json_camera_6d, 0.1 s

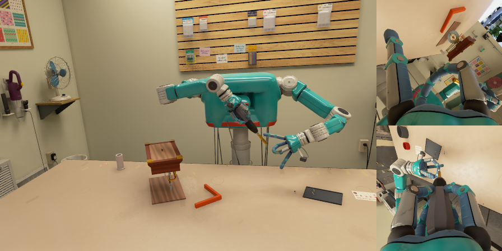R 261 -29 1205, 66 75 10, -40 23 89, 25, tips 0 -19 122, 19 0 122, 0 19 123, -17 0 122. L 387 120 1226, -86 42 28, -17 27 -95, 0, tips 0 5 110, 89 0 115, 0 -5 110, -88 0 115. Base. Camera 643, -7 -96 -27
{"right": {"position": [0.261, -0.029, 1.205], "rotation": [-0.641, 0.624, -0.446, -0.395, 0.229, 0.889], "gripper": 0.025, "thumb": [0.000, -0.019, 0.122], "index": [0.019, 0.000, 0.122], "middle": [0.000, 0.019, 0.123], "ring": [-0.017, 0.000, 0.122]}, "left": {"position": [0.387, 0.120, 1.226], "rotation": [0.473, 0.866, 0.160, -0.172, 0.269, -0.947], "gripper": 0.000, "thumb": [0.000, 0.005, 0.110], "index": [0.089, 0.000, 0.115], "middle": [0.000, -0.005, 0.110], "ring": [-0.088, 0.000, 0.115]}, "base": [0.000, 0.000, 0.000]}

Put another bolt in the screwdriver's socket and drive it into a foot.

{"right": {"position": [0.260, -0.031, 1.205], "rotation": [-0.640, 0.625, -0.447, -0.395, 0.231, 0.889], "gripper": 0.010, "thumb": [0.000, 0.005, 0.107], "index": [-0.013, 0.002, 0.100], "middle": [0.001, -0.017, 0.097], "ring": [0.012, 0.002, 0.102]}, "left": {"position": [0.388, 0.120, 1.226], "rotation": [0.474, 0.866, 0.160, -0.172, 0.270, -0.947], "gripper": 0.000, "thumb": [0.000, 0.004, 0.110], "index": [0.092, 0.000, 0.112], "middle": [0.000, -0.003, 0.109], "ring": [-0.088, 0.000, 0.116]}, "base": [0.000, 0.000, 0.000]}
